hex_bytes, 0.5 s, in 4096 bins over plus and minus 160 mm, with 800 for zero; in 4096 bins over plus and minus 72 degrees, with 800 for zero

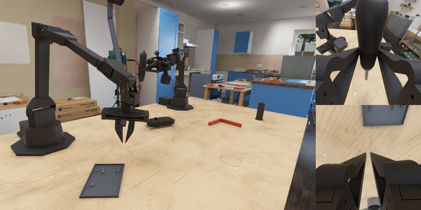R -104 262 583, -8 99 14, -99 -7 -11, 8. L -66 34 830, -78 29 -56, -60 -9 79, 32. Camera 337, 1 23 97, 100 -4 0

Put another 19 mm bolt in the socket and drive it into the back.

B6686A8BF8B372A9A3E0E800800800800800800AB2
